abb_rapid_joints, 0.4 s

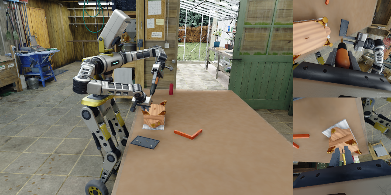R joints 76 66 -89 105 -64 57 -61, 422 -186 159, 2 64 -77, -100 4 1, 16. L joints 102 30 -97 99 -59 50 54, 430 -48 290, -3 -66 -75, -10 -74 66, 34. Torso joints 411. Base. Camera 850 -1301 646, -34 88 -32, 93 36 0
T_ROB_R: MoveAbsJ [76.4,65.6,-89.3,104.9,-63.7,56.5,-61.2], vmax, fine, tool0;
T_ROB_R: g_MoveTo 15.8;
T_ROB_L: MoveAbsJ [101.9,29.6,-97.3,99.3,-59.4,49.9,54.5], vmax, fine, tool0;
T_ROB_L: g_MoveTo 33.7;
Set_torso [411.0];
Set_base [0.0,0.0,0.0];

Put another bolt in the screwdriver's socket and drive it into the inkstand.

T_ROB_R: MoveAbsJ [76.7,61.4,-88.8,95.5,-67.0,68.2,-83.7], vmax, fine, tool0;
T_ROB_L: MoveAbsJ [113.2,32.8,-101.9,105.1,-59.5,58.0,66.9], vmax, fine, tool0;
T_ROB_L: g_MoveTo 23.7;
